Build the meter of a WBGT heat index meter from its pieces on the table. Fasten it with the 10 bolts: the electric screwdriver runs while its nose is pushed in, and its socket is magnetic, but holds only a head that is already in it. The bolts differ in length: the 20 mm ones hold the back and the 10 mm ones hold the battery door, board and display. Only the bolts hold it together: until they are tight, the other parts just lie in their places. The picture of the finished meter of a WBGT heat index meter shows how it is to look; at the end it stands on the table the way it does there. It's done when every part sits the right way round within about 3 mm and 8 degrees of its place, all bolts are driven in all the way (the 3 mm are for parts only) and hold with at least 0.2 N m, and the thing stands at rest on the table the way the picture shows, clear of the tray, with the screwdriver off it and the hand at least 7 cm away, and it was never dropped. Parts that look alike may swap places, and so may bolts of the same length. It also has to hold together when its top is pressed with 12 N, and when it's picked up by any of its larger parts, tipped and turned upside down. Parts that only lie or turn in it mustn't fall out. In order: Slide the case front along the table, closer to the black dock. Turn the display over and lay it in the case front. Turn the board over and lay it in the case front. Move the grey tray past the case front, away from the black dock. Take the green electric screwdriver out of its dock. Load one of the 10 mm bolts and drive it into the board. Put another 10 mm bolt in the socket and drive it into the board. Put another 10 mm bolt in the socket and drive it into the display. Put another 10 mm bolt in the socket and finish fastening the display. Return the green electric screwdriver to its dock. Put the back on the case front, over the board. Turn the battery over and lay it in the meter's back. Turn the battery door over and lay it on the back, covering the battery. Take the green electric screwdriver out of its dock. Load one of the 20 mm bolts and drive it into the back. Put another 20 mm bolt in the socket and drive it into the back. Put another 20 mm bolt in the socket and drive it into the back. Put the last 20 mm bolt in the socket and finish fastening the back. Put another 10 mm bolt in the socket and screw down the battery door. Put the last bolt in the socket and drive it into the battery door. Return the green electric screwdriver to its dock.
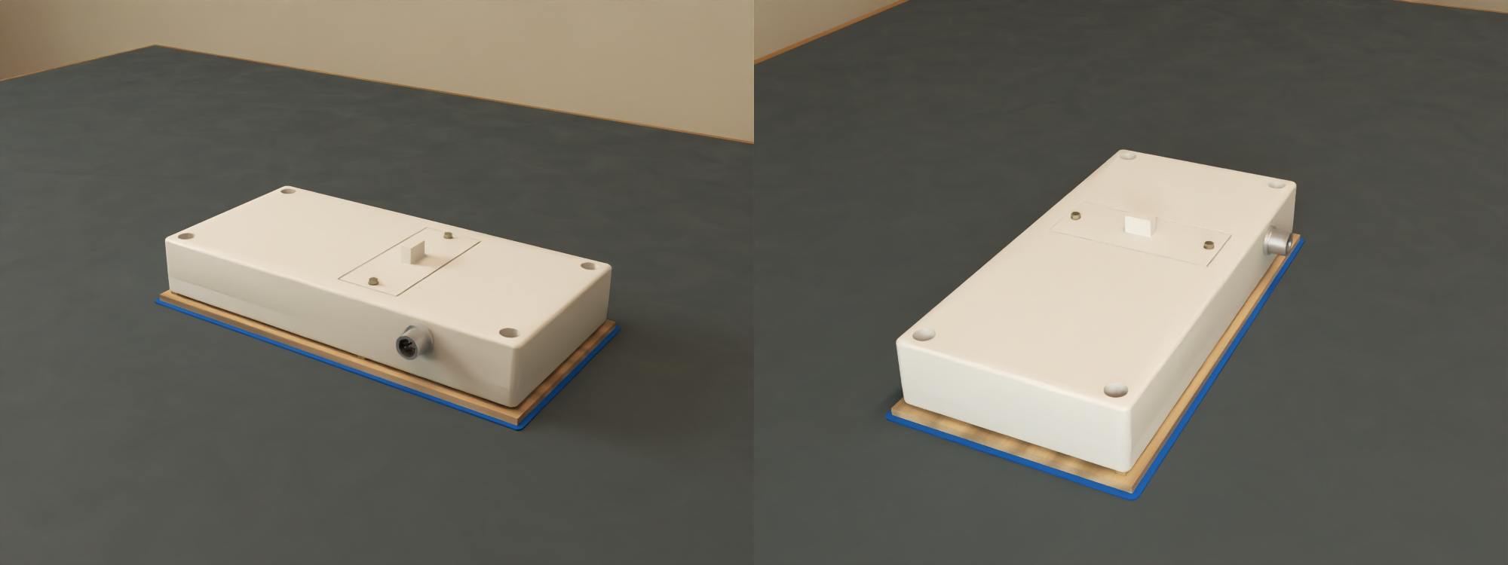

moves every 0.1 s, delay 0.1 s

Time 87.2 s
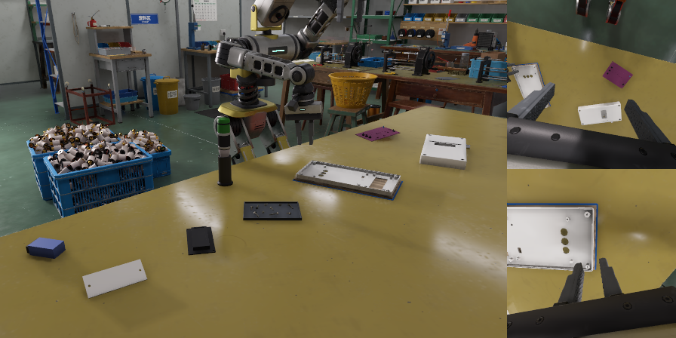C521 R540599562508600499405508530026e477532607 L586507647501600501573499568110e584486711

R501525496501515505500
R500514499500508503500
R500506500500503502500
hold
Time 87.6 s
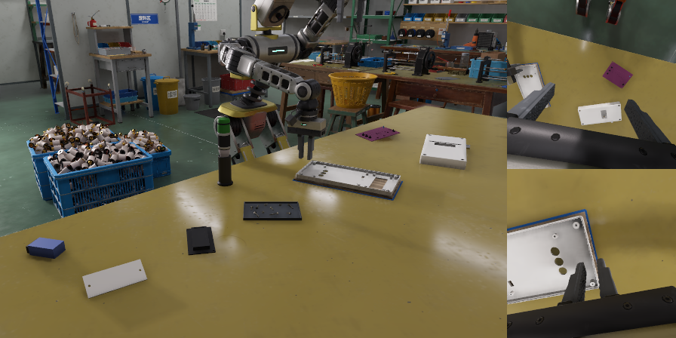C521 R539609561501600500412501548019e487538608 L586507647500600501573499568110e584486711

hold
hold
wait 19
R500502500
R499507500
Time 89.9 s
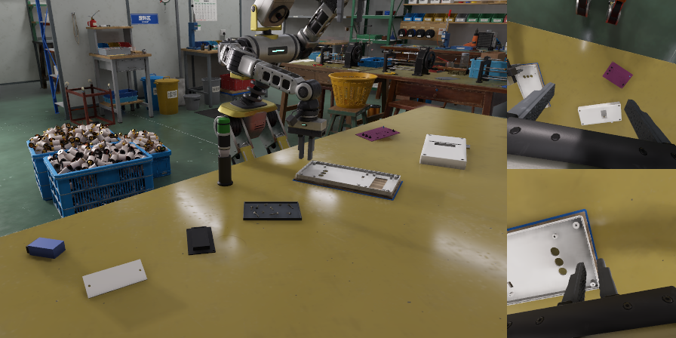C521 R540609561500600500412500548019e487538608 L586507647500600501573499568110e584486711

R499511499499500500500
R499512499
R499511500
R499509500
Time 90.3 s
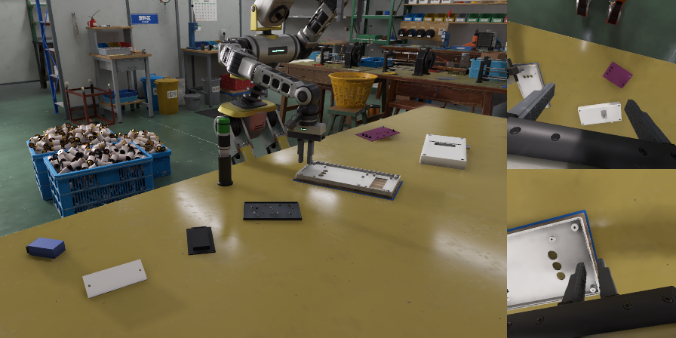C521 R539613561500600499412501548019e488540608 L586507647500600501573499568110e584486711

R500509500
R500508499
R500506499
hold
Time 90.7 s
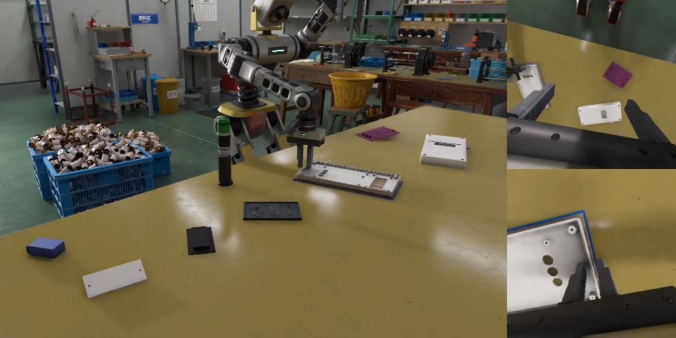C521 R539617560500600499412501548019e488542609 L586507647500600501573499568110e584486711

hold
R501500500500500501482
hold
R500500501500500500500
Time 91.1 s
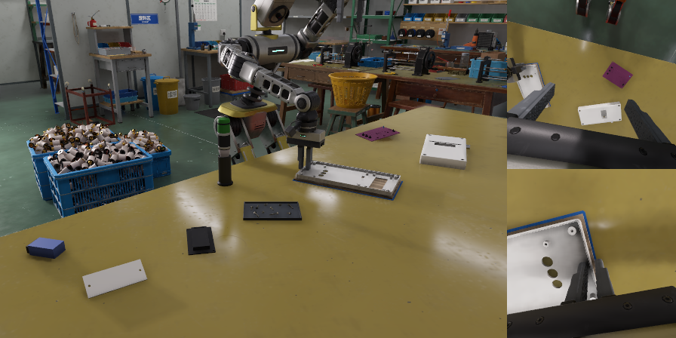C521 R539617560500600499412500548005e489543609 L586507647500600501573499568110e584486711

hold
hold
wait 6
R499500501
R495500504
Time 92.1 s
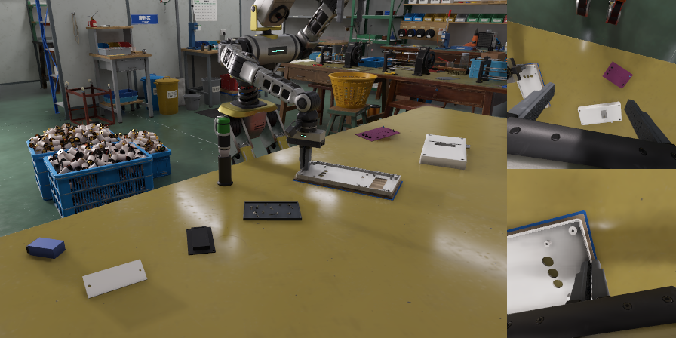C521 R539617560500600499412501548005e489542609 L586507647500600501573499568110e584486711

R489500508
R481500512
R475500515e474490497
R471500514 Le502498501
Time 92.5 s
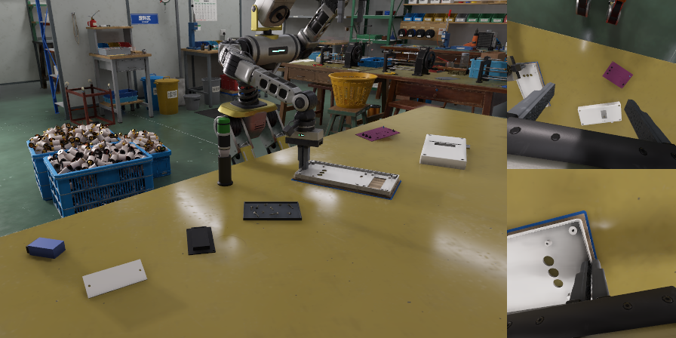C521 R538617562502600497412503548005e483541607 L587507647500600501573499568110e584486711

R468501513
R474500511
R480500510
R481500511e480493501
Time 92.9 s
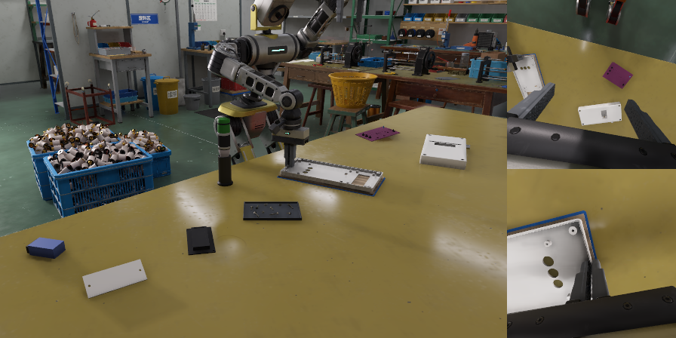C521 R526617567501600498412501548005e470538607 L586507647500600501573499568110e585486711

R481500511
R481500511
R481500511
R481500511
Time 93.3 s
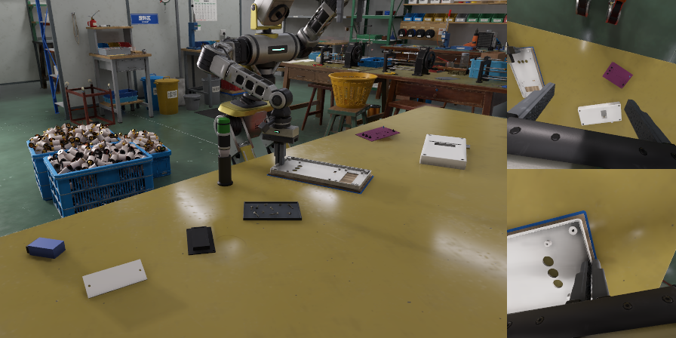C521 R519617572500600499412501548005e461536608 L586507647500600501573499568110e585485711

R481501510
R481501510
R481501511
R483501510
